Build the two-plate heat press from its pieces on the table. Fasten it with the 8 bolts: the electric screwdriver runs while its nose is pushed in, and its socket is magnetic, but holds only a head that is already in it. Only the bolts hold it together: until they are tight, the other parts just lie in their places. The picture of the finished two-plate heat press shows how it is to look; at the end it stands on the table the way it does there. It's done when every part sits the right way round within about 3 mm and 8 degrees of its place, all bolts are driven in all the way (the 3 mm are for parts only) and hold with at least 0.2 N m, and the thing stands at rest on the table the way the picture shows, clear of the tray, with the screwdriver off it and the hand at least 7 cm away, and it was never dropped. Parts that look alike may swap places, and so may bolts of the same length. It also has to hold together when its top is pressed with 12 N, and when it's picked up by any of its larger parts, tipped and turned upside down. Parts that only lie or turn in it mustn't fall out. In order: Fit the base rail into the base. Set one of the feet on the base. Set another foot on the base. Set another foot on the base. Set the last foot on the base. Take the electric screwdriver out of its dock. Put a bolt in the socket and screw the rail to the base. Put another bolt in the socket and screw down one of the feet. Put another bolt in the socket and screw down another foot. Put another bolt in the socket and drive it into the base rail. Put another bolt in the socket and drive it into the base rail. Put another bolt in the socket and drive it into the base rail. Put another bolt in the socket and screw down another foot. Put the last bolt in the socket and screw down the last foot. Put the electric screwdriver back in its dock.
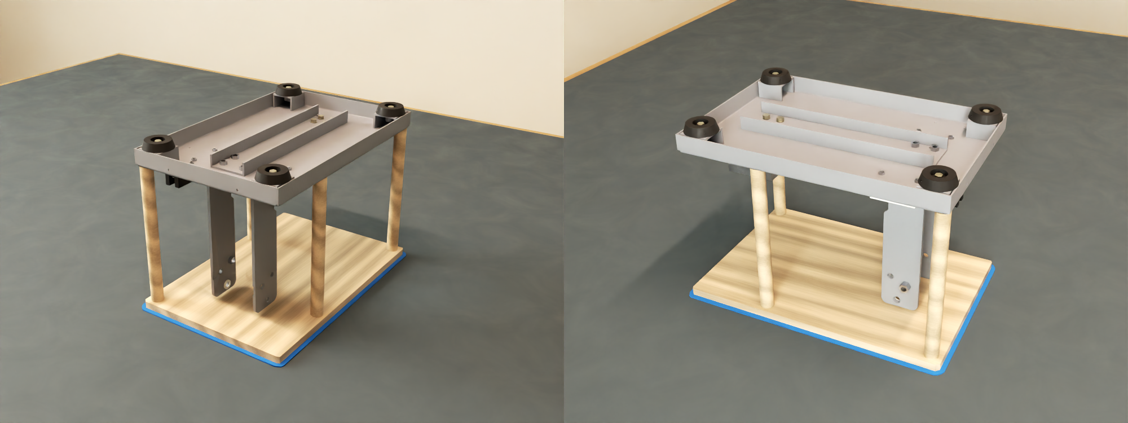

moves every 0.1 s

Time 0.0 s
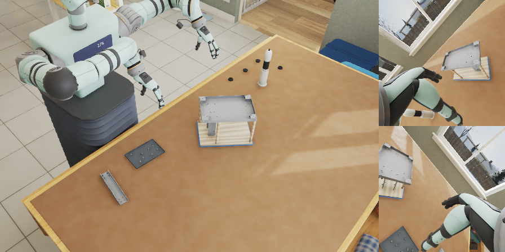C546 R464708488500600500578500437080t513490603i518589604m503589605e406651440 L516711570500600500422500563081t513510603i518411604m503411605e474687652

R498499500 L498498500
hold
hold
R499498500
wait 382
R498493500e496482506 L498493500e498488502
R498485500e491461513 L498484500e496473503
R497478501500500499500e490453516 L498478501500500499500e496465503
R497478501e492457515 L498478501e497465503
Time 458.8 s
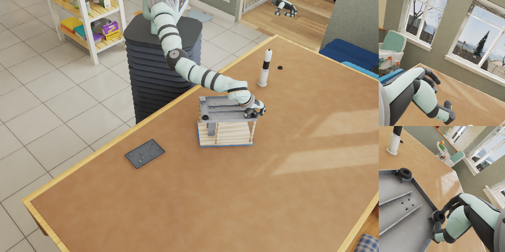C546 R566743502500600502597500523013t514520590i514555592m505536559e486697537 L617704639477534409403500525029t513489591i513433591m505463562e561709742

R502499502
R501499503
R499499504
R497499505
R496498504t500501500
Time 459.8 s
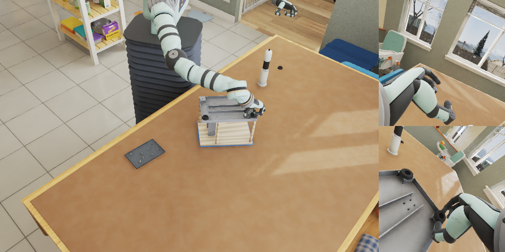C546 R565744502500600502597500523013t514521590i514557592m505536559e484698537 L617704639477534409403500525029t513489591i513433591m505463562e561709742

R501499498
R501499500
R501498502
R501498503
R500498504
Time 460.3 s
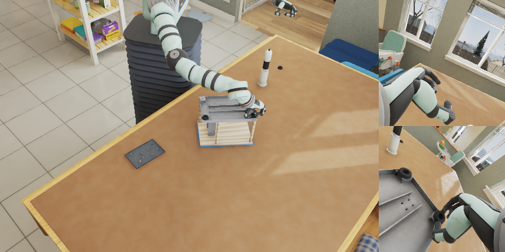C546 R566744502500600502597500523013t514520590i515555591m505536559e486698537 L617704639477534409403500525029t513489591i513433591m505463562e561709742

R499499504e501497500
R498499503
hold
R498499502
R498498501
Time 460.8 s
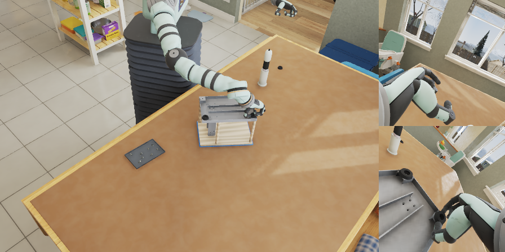C546 R566744502500600502597500523013t513520590i515556592m505536559e485697537 L617704639477534409403500525029t513489591i513433591m505463562e560708742

R498499500
hold
R499498501
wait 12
Ri500499500
Rt500499500i500501500
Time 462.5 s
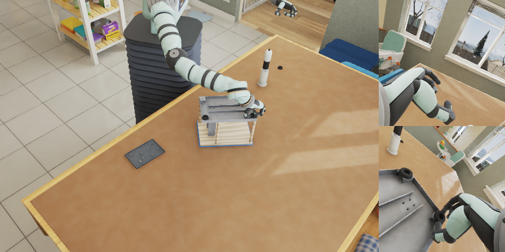C546 R566744502500600502597500523013t514520590i515556592m505536559e485697537 L617704639477534409403500525029t513489591i513433591m505463562e560708742

hold
Rt500498500i500502500
Rt500497500i500503500
R500497502t499495500i499505500
Ri499507499m500500502
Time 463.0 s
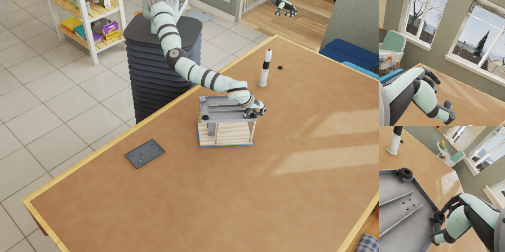C546 R566744502500600502597500523018t513517590i514559592m505536559e485697537 L617704639477534409403500525029t513489591i513433591m505463562e560708742

Rt500497500m500500503
hold
Ri500501500m500500502
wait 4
R499495501
R499490501
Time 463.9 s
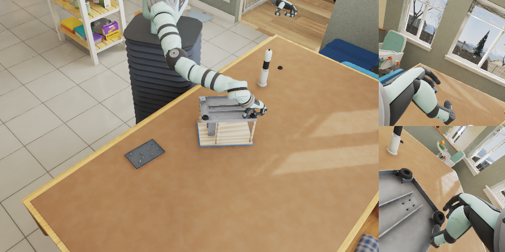C546 R566744502500600502597500523024t513514590i514565591m505536562e485696537 L617704639477534409403500525029t513489591i513433591m505463562e560708742

R499483501
R499477499
R499474497499499500500
R500475497
R500479498499500500500
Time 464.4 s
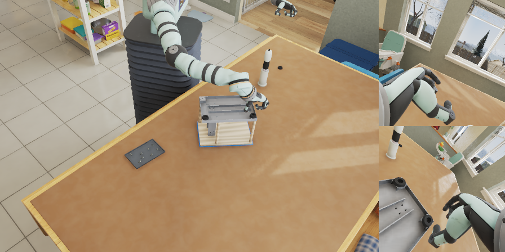C546 R566733501500600501597500524024t513514590i514565591m505536562e485691535 L617704639477534409403500525029t513489591i513433591m505463562e560708742

R499484499
R499491500
R499496501
hold
hold
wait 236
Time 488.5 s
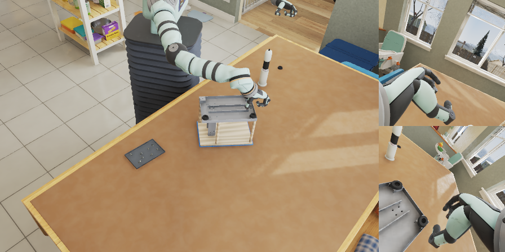C546 R566729500500600500597500524024t513514590i514565591m505536562e485690535 L617704639477534409403500525029t513489591i513433591m505463562e560708742

B502504496
B506513487
B512524476
R502496505499500500500 B517534467
B521543458
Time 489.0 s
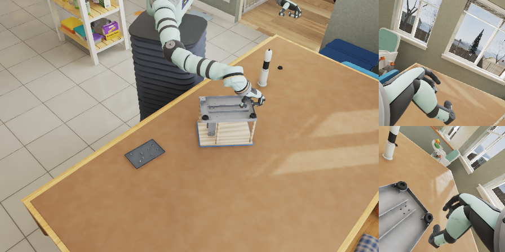C546 R561729501500600500599500517024t513514590i514565591m505536562e484690542 L621703637471534411405500531029t513489591i513433591m505463562e572708744

B525549451
B528554446
B529556444
B529556444
B529555445
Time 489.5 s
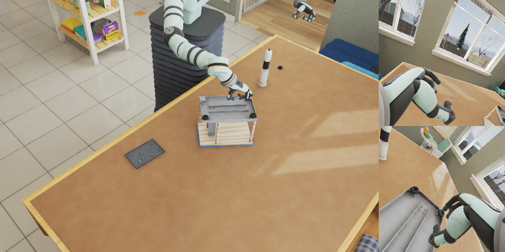C546 R548729511500600500600500495024t513514590i514565591m505536562e481690565 L637704630451534419414500552029t513489591i513433591m505463562e609708744

B527551449
B523545455
B519538462
B514529472
B509518482
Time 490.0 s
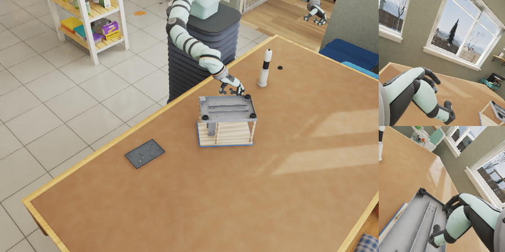C546 R542728519500600500598500480024t513514590i514565591m505536562e482690583 L647704624440534427423500563029t513489591i513433591m505463562e637708740

B503507493
hold
hold
hold
hold
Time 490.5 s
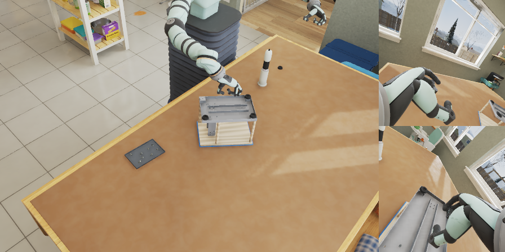C546 R540729518500600500598500480024t513514590i514565591m505536562e483690585 L646704622440534428423500564029t513489591i513433591m505463562e639708740

hold
hold
R499498502
hold
hold
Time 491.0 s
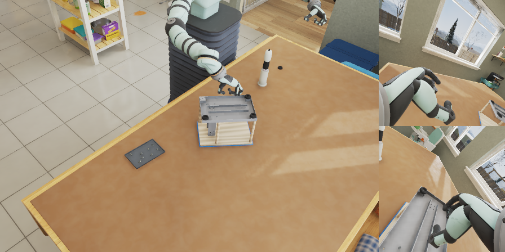C546 R540729518500600500598500480024t513514590i514565591m505536562e483690585 L646704623440534428423500564029t513489591i513433591m505463562e639708740

hold
hold
hold
hold
hold
R500498503
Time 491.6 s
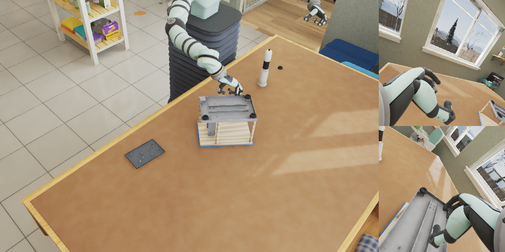C546 R541729518500600500598500480024t513514590i514565591m505536562e483690585 L646704623440534428423500564029t513489591i513433591m505463562e639708740

R504497508
R509495515
R517493525
R523492534t500499500i500501500
R526491540
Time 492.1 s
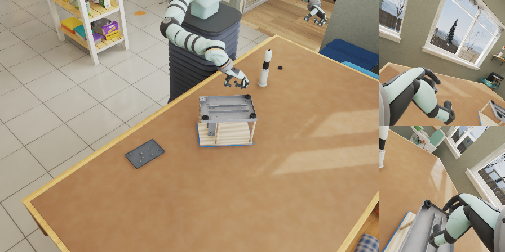C546 R549726530500600499598500480024t513514590i514565591m505536562e477690586 L646704623440534428423500564029t513489591i513433591m505463562e639708740

R527490542
R529490543501499500500
R529491543
R530491543
R530490543
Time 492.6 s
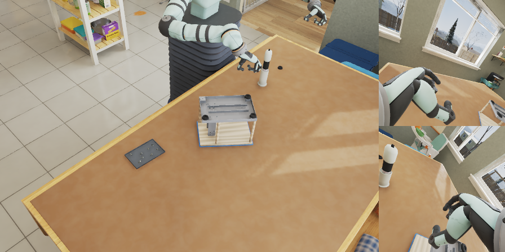C546 R565722553499600499598501480025t513513590i514566591m505536562e475688586 L646704623440534428423500564029t513489591i513433591m505463562e639708739

R530489543500499499500
R529489543
R529490543
R530492543
R530493542
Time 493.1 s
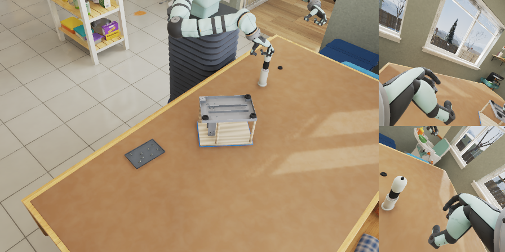C546 R582718576500600499598500481025t513513590i514566591m505536562e485688584 L646704623440534428423500564029t513489591i513433591m505463562e639708740

R529494542501499500500
R529496543
R529497543e536509502
R529497543500499499500
R529498542
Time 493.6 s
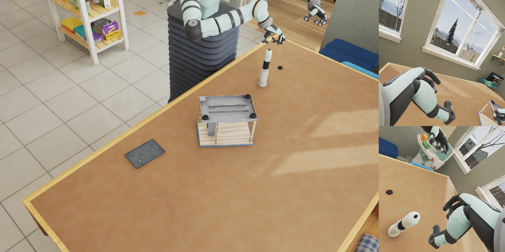C546 R598717599500600500598500482025t513513590i514566591m505536562e503691584 L646704623440534428423500564029t513489591i513433591m505463562e639708740

R529499541
R529499542
R529500542
R528505541
R524517537
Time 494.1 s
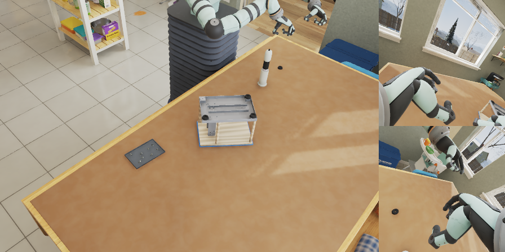C546 R614720622499600500598501482025t513513590i514566591m505536562e526693590 L646704623440534428423500564029t513489591i513433591m505463562e639708740

R520528531500499499500
R515538523
R510545517
R508547514
R508548513
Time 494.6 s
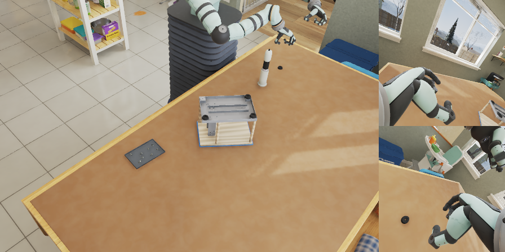C546 R622740632500600500599500483025t513513590i514566591m505536562e534705600 L646704623440534428423500564029t513489591i513433591m505463562e639708740

R508548513500499500500
R508547513
R507543512
R505537510
R503526507
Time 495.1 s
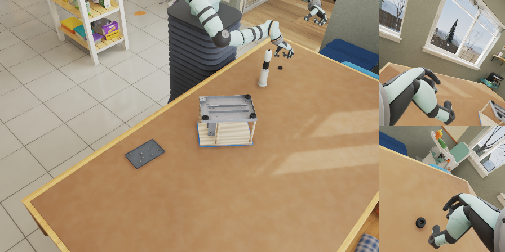C546 R627764639499600500599501484025t513513590i514566591m505536562e536717610 L646704623440534428423500564029t513489591i513433591m505463562e639708740

R501515504
R499507501
hold
hold
R499498500
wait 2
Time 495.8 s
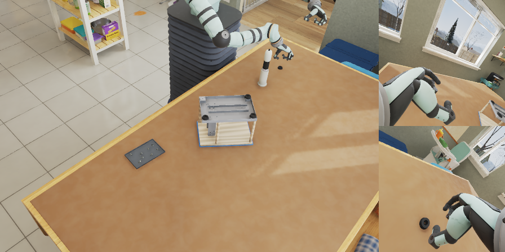C546 R627769640500600500599500484025t513513590i514566591m505536562e537719612 L646704623440534428423500564029t513489591i513433591m505463562e639708740

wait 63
R499500500i500499500
R499505501t500502500i500497500m500500499
R499511502t500505500i500494499m500500497
R499518502t500509499i501491498
R499521502t500500501i500501500m500500499
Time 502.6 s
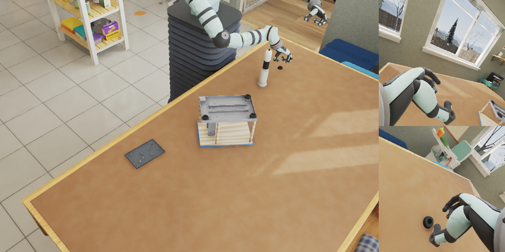C546 R627774641499600500599501484019t513517590i514560590m505536560e537720614 L646704623440534428423500564029t513489591i513433591m505463562e639708740

R499518502t500498500m500500503
R499514501500500499500m500500503
R499511501
R499508500t500499500
R499505500
